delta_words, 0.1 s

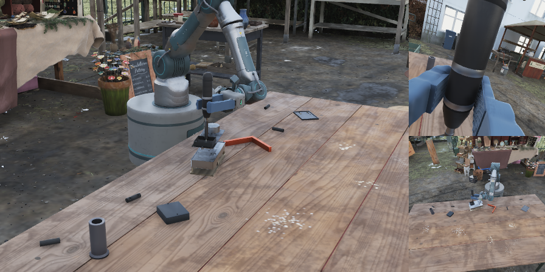R -7 476 1593, -74 -1 -67, -67 -1 74, 30. Base. Camera 703, 0 34 94, 100 -1 0

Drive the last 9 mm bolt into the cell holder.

R right 0 tipaway 0 close 30
